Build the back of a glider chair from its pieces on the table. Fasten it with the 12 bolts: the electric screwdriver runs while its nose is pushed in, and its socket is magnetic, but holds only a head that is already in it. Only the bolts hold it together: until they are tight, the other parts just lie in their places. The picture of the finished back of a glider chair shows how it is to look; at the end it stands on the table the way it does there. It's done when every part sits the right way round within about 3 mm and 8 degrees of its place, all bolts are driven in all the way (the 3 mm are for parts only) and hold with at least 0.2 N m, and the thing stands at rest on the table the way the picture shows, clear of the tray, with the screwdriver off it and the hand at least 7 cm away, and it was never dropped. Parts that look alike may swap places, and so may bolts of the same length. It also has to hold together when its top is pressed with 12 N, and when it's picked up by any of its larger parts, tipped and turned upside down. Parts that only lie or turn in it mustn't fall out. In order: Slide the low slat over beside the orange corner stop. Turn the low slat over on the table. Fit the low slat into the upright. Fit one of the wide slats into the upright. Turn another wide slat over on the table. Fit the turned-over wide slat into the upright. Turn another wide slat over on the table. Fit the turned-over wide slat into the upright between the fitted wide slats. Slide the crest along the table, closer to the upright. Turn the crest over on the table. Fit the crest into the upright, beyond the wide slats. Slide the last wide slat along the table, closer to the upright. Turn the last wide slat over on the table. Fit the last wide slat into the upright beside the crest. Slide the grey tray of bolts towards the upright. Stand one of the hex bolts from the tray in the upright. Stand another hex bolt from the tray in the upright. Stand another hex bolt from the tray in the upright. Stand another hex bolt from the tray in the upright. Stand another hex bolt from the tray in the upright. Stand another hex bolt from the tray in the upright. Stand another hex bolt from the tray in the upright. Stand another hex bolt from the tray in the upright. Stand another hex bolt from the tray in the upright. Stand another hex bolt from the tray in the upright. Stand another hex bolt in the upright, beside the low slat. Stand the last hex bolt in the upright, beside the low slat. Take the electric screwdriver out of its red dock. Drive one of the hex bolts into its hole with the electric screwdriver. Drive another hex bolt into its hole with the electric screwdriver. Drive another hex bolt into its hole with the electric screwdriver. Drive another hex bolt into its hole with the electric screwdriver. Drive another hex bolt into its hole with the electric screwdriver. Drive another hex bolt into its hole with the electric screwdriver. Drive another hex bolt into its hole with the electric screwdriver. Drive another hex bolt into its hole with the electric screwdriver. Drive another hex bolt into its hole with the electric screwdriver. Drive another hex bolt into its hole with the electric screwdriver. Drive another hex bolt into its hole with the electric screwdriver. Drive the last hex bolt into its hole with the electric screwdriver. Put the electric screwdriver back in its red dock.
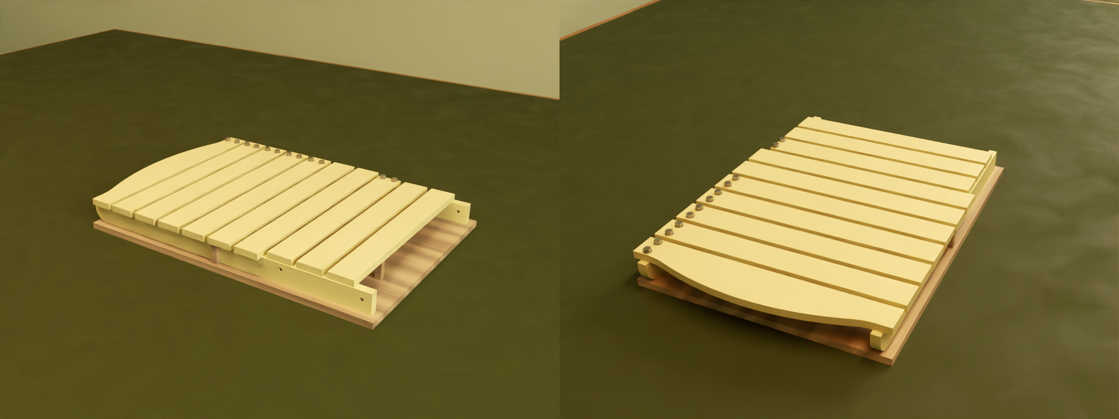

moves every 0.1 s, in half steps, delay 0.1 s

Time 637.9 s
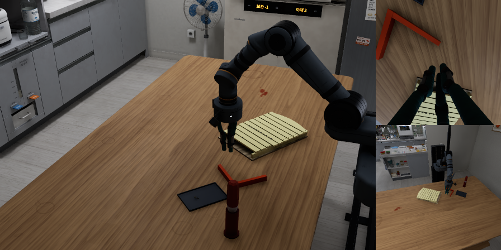C530 R535719594503600508400504493014e571607568

R479502454503536497500
R480500456503538497500
R481500457503538497500
R481500457503538497500
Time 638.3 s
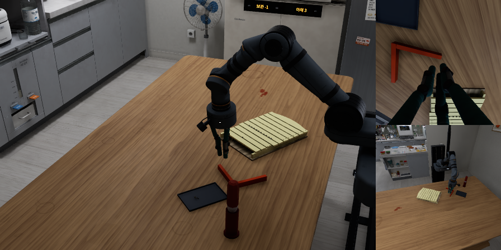C530 R530719584508599509402506521014e566608560

R480500456503536497500
R479498457503536497500
R477498456502538496500
R477500456502538496500
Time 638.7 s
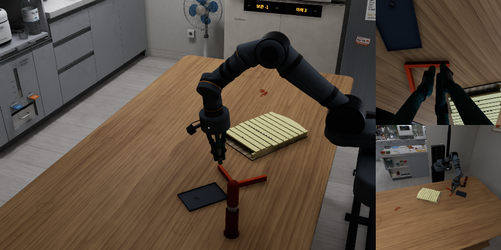C530 R526719575512599508412507548014e562611553

R479502454502536496500
R480500456500536497500
R481500457500536497500
R481500457502538496500
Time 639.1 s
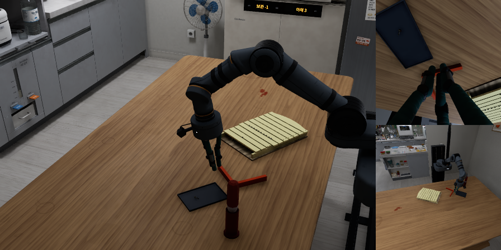C530 R521719565517598505429509570014e557615548

R479498457502538496500
R479500457500536497500
R480500458500536497500
R481500457500538497500
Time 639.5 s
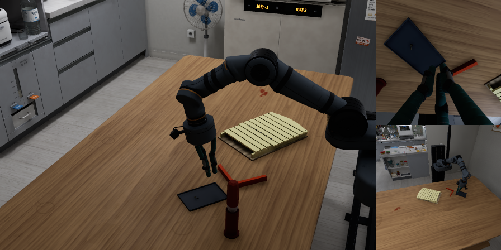C530 R517719556521598500452510587014e553620544

R480502456499538496500
R479508454497536497500
R479516454497534497500
R480526458500534497500
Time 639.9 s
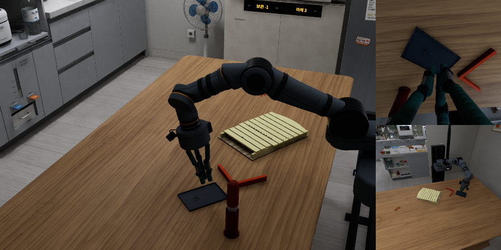C530 R513720546523597493478512597014e550626541

R484530466500530497500
R488526476499520499500
R490516487497512500500
hold
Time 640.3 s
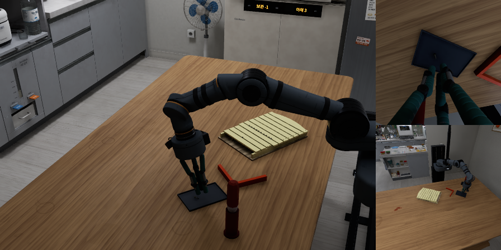C530 R509726539524596489497512599014e547633539

R500502500
hold
R500500500
hold
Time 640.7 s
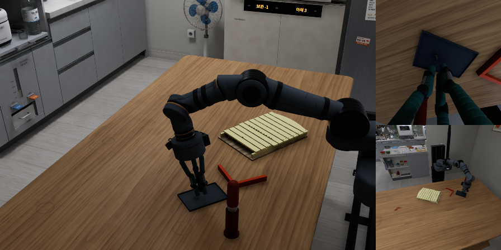C530 R509726539523596488499513599014e546634539

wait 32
R497502503
R494506503
R491512505501498501500
R488516508
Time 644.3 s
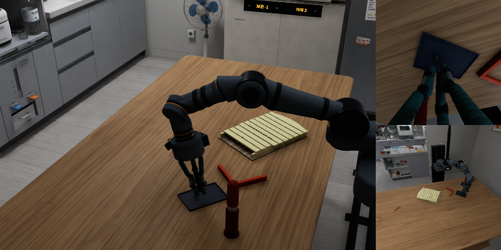C530 R508727539523597488498513599014e546635539

R487518510500498500500
R487518510500498500500
R491516505
R496514501
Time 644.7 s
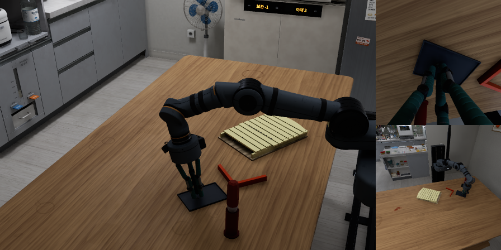C530 R506731541523597489497513599014e545642541

R499510501
R499508501
R501504501
hold
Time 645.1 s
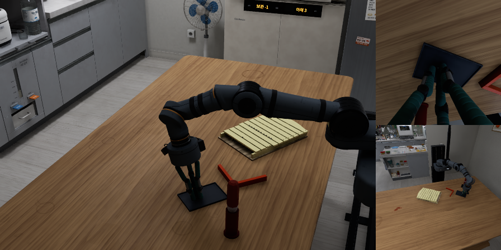C530 R506733541523597489497513599014e544644541

R500504500
hold
hold
R500504500500498500495
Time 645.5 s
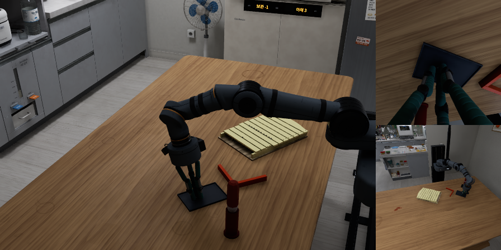C530 R506733541523597489497512599013e544644541

hold
hold
hold
hold
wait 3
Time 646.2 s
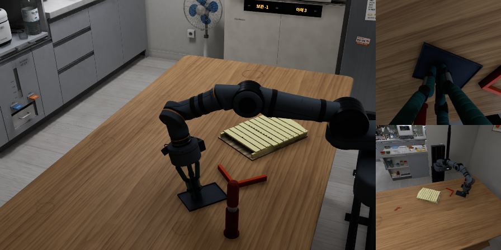C530 R506733541523597489496512599010e544644541

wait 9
R501500501
R503498500
R501490501
R501478501500502500500
R507466513
